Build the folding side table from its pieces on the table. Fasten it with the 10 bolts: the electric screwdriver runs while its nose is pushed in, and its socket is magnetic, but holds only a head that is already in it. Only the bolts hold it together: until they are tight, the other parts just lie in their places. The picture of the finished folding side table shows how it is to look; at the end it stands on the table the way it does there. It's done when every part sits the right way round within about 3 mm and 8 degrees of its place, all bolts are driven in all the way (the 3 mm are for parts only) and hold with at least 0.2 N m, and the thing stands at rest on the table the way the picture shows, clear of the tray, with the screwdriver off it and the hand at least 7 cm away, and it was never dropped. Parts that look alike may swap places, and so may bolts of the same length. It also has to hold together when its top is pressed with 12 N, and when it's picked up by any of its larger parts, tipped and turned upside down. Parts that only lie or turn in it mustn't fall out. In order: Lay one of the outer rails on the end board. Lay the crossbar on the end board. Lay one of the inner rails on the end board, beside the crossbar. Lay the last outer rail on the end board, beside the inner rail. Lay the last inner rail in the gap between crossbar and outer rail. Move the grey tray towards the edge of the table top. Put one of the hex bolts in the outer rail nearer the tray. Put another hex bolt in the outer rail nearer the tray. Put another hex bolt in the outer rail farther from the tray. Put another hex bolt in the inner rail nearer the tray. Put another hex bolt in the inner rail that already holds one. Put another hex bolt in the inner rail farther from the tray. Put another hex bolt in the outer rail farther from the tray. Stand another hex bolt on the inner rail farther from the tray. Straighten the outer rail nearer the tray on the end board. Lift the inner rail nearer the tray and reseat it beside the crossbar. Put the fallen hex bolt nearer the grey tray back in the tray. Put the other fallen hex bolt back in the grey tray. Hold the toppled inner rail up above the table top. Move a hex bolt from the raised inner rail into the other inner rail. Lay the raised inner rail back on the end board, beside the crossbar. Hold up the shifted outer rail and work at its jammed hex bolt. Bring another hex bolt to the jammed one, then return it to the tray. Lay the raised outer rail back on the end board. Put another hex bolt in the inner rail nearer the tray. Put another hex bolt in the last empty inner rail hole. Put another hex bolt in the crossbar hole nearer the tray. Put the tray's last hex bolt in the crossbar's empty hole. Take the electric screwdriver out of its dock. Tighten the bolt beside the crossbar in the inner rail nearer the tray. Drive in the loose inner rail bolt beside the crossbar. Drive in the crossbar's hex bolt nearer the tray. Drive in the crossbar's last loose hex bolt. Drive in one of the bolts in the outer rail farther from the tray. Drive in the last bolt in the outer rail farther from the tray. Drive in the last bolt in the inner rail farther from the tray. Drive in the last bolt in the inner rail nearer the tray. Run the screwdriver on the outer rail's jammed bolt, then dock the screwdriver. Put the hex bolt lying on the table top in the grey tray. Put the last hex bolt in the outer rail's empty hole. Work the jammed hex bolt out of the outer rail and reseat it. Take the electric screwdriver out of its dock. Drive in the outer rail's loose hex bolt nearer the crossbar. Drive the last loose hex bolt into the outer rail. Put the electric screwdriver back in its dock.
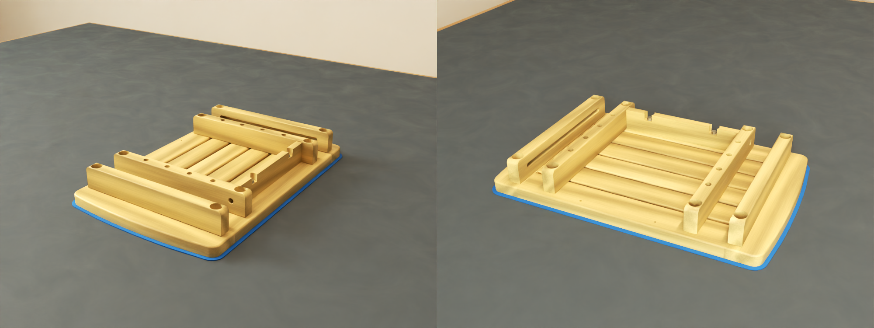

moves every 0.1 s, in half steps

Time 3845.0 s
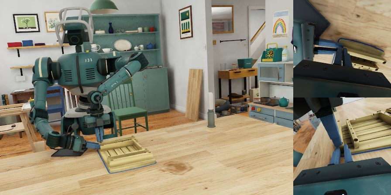C509 R437604555588534532534501406013e348572598 L437598556501600500591499541009e491507593

hold
hold
hold
L501506498
L501508498
